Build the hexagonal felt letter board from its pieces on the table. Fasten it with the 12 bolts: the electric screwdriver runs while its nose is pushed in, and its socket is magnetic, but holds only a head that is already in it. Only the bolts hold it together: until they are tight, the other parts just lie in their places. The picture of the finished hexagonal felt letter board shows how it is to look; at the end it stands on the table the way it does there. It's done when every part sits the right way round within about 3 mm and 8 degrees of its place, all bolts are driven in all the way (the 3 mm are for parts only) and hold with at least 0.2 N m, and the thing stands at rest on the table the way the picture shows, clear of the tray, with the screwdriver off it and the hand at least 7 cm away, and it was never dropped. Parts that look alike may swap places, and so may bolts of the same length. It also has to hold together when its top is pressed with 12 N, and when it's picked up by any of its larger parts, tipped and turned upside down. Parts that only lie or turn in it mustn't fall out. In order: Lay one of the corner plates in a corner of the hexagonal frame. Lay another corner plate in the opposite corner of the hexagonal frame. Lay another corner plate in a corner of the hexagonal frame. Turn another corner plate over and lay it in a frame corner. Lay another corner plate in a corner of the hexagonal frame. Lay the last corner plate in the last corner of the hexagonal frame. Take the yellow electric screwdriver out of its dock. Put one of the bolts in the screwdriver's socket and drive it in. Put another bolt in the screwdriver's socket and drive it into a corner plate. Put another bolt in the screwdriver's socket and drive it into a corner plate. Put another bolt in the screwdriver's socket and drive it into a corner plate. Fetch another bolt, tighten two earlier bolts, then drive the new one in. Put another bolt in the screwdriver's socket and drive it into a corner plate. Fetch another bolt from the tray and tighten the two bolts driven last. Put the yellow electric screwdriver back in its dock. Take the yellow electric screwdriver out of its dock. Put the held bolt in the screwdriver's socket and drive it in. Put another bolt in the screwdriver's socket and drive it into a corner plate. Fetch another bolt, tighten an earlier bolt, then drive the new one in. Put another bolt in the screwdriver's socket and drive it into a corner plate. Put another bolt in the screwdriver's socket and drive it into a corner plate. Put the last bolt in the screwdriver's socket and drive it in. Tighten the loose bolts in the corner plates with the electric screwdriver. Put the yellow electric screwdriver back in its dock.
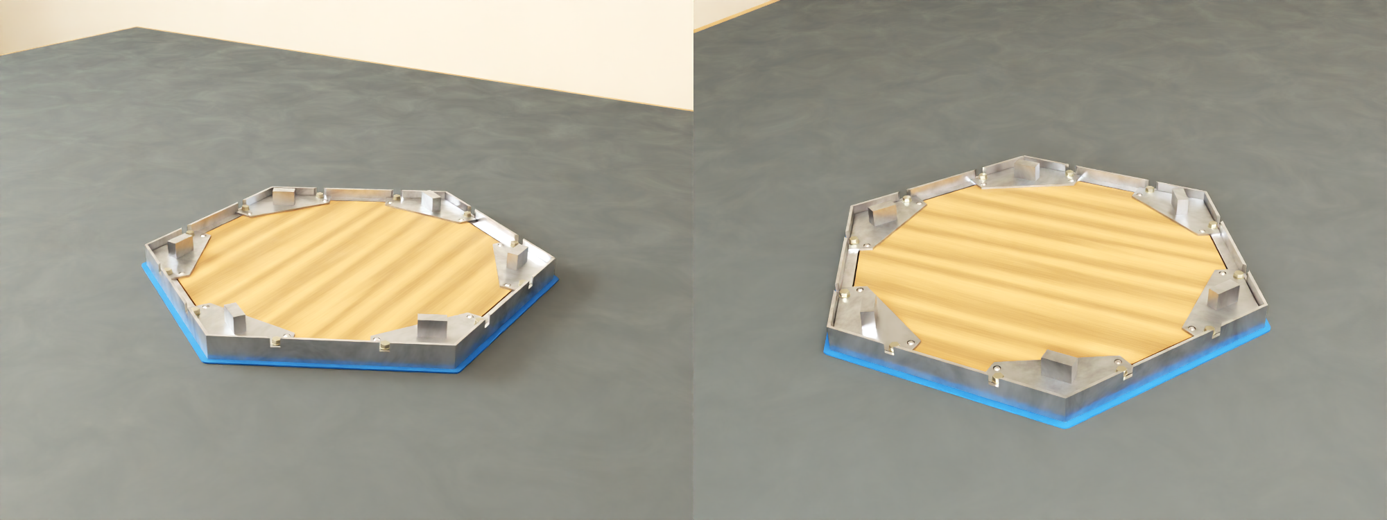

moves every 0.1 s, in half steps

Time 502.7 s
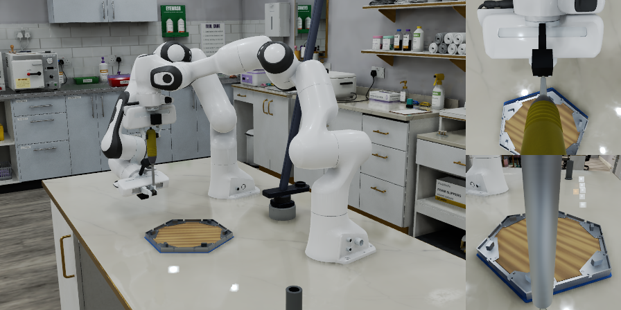C513 R425649736562526426423500436002e436528805 L424597737500600500578500562034e539534703

L499502502500510500500
L500502500500508500500
L500502500
hold
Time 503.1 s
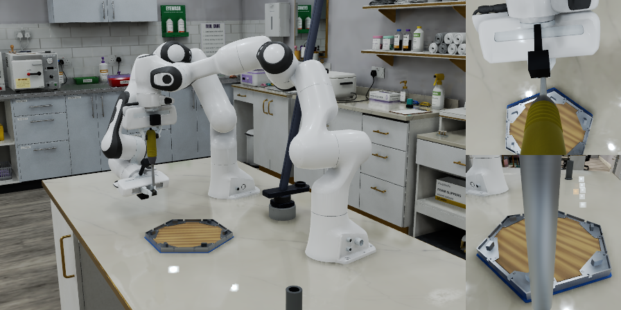C513 R425649736562526426423500436002e436528805 L424598738500600500582500557034e538534703

hold
hold
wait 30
L501502498
L502508496
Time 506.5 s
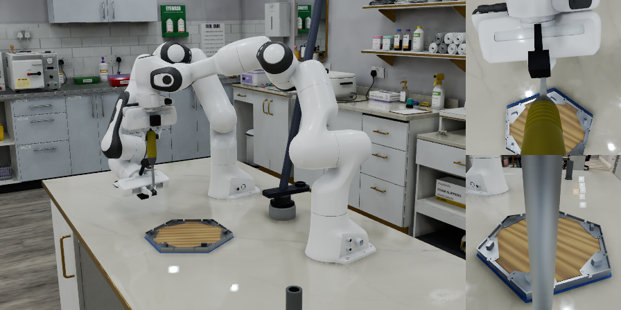C513 R425649736562526426423500436002e436528805 L424599737500600500582500557034e539534703

L501508498
R500498500 L500506500
L500506500
hold
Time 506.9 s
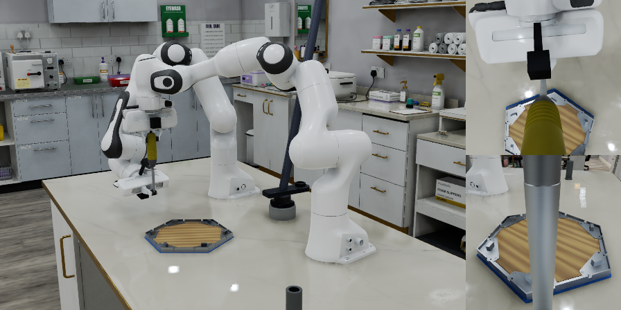C513 R425649736562526426423500436002e437528805 L424601737500600500582500557034e539534703

L500502500
hold
L500500500
hold
L500500500
hold
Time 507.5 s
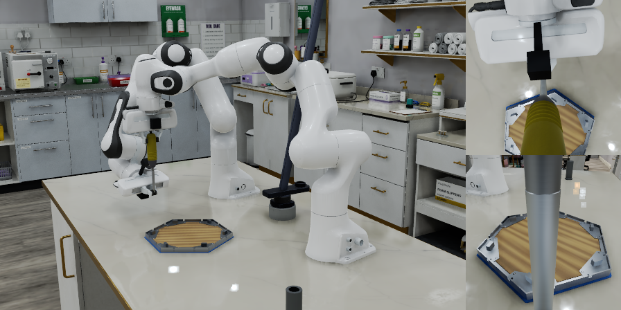C513 R425649736562526426423500436002e437528805 L424601737500600499582500557034e539534703

hold
L500498500
hold
L500500500
hold
L500502500
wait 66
R500498500498500499515
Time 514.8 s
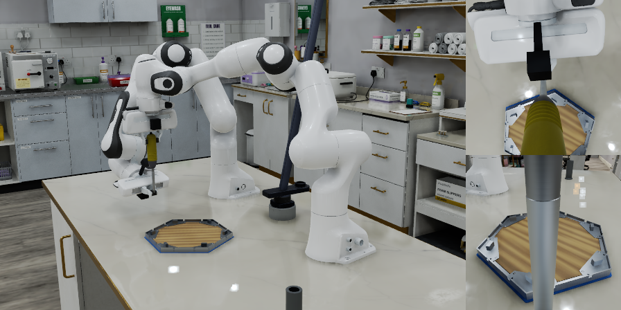C513 R425649736562526426423500436002e437528805 L424602737500600499582500557034e539534703

R500500500500500500508
hold
hold
hold
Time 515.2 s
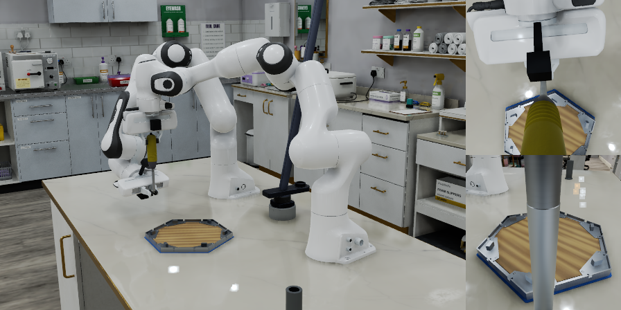C513 R425649736562526426423500436010e437528805 L424602737500600499582500557034e539534703

hold
hold
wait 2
R499500502 L500496500
R495502506 L500492500
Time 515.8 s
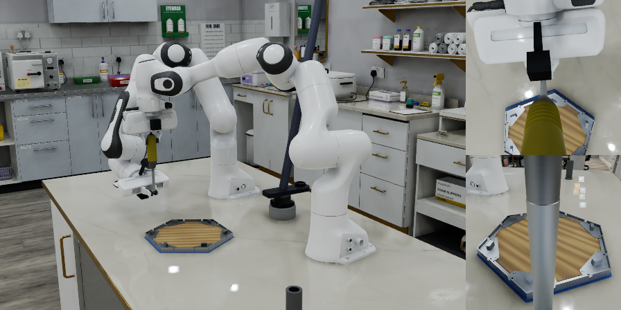C513 R425649737562526426423500436010e437528805 L424602737500600500582500557034e539534703

R490502515499500502500 L499490497
R485504526497498505500 L499488493
R479506541495494518500 L501494480
R473508558493490532500 L501502467
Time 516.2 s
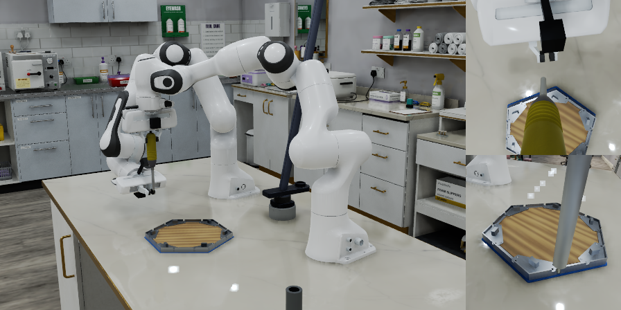C513 R421650744561530427426490434010e436528807 L424600734500600500582500557034e539533702

R469510574487484547500 L503516450
R469512588486478558500 L505528436
R470512595486474564500 L506536425
R471512597486468567500 L506538420e505482478
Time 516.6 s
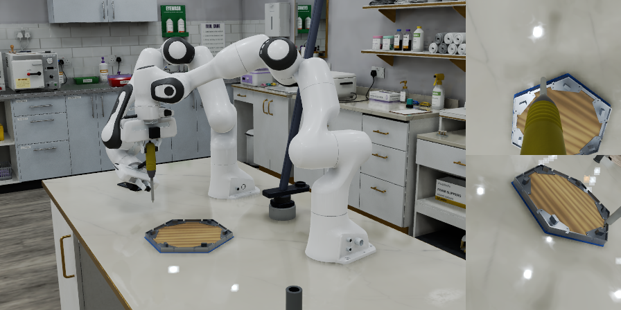C513 R414653763556548432451454426010e442524812 L425607720500600500582500557034e541530700

R471512597488464563500 L507540423498500499500
R469510597489460562500 L507540428
R471512597492458561500 L507538441
R471512597492456561500 L504532453
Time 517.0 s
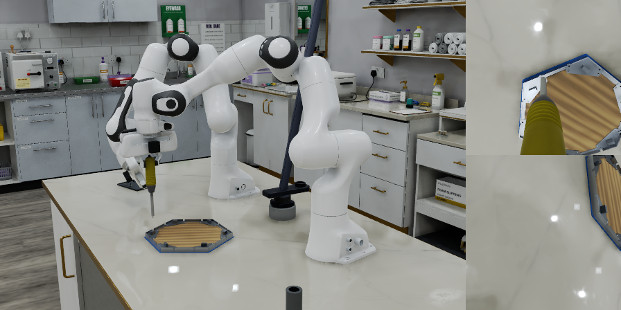C513 R408655784547567443501435424010e447520815 L427616705500600499582500557034e541528696

R469510598494452557500 L503524472
R469510601497448555500 L503516486
R470512599500446554500 L500508496
R470512599502444550500
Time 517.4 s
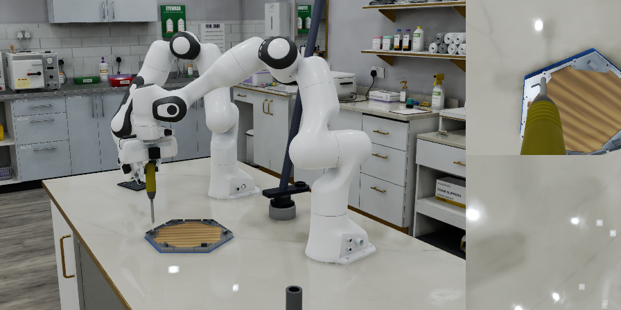C513 R401658806536583457555444439010e451518819 L427620703500600499582500557034e540528696

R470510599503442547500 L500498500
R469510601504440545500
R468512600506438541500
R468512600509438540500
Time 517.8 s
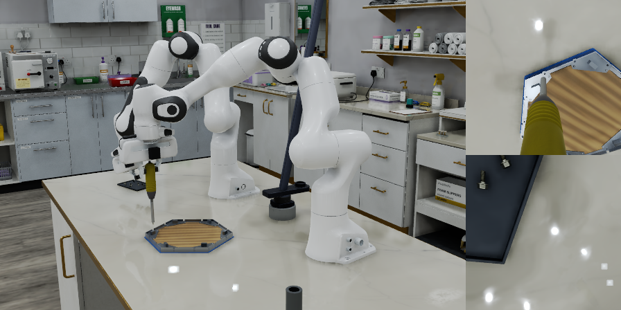C513 R394660828523593473591469473010e452518823 L427620703500600499582500557034e540528696

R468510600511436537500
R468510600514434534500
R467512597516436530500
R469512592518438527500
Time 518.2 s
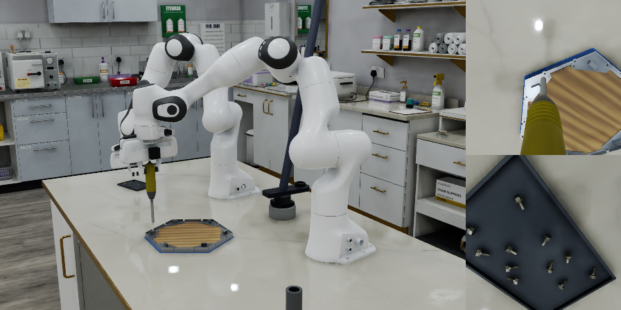C513 R387662849509599490598493520010e450520828 L427620703500600499582500557034e540528696

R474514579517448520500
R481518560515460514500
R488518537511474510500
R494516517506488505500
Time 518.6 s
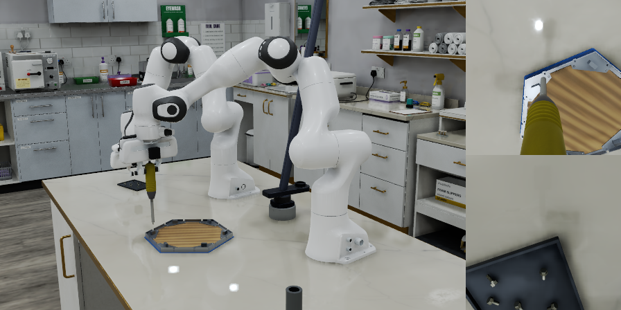C513 R384665860501600499590499544010e446524833 L427620703500600499582500557034e540528696

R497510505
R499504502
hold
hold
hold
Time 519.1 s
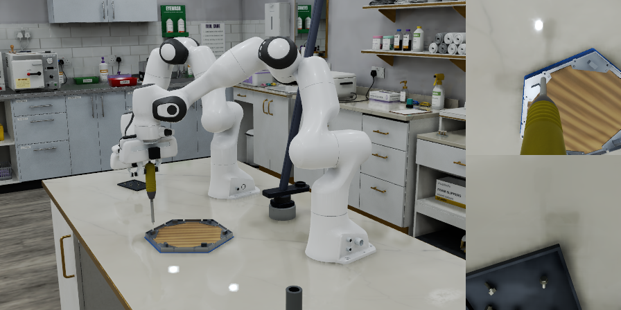C513 R384666861500600500589500545010e445524833 L427620703500600499582500557034e540528696

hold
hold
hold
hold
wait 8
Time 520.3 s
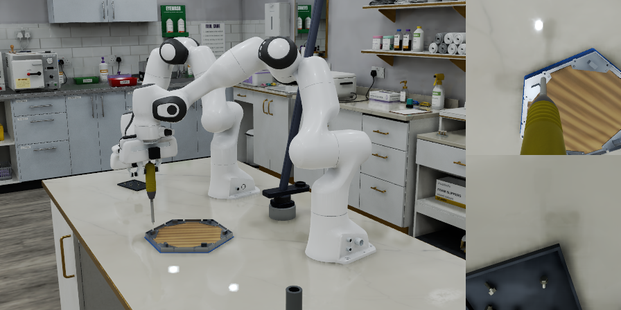C513 R384666861500600500589500545010e445524833 L427620703500600499582500557034e540528696

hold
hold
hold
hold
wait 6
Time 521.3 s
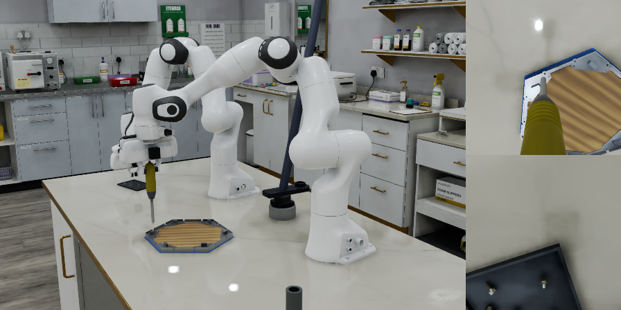C513 R384666861500600500589500545010e445524833 L427620703500600499582500557034e540528696

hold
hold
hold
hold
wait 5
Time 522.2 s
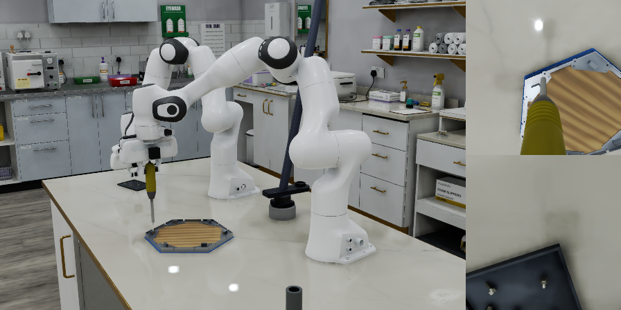C513 R384666861500600500589500545010e445524833 L427620703500600499582500557034e540528696

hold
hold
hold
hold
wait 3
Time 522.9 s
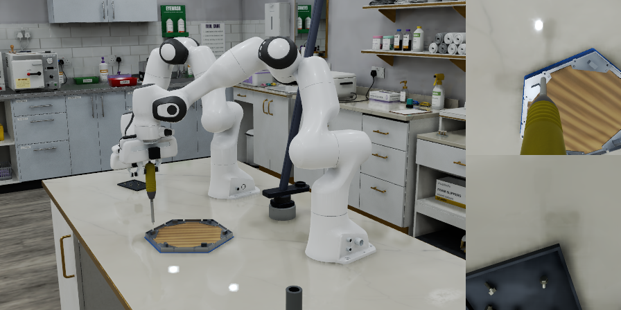C513 R384666861500600500589500545010e445524833 L427620703500600499582500557034e540528696

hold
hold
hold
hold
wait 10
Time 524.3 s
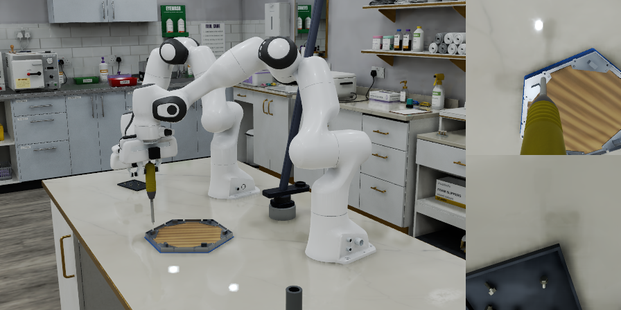C513 R384666861500600500589500545010e445524833 L427620703500600499582500557034e540528696

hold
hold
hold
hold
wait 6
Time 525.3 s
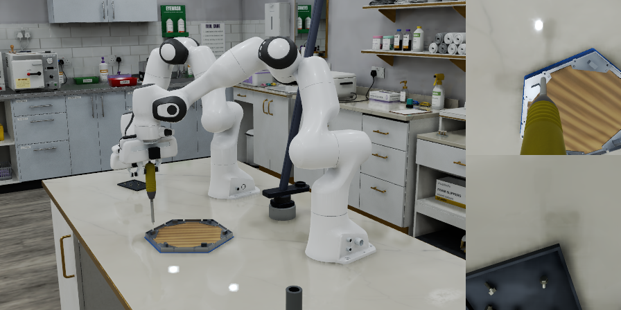C513 R384666861500600500589500545010e445524833 L427620703500600499582500557034e540528696

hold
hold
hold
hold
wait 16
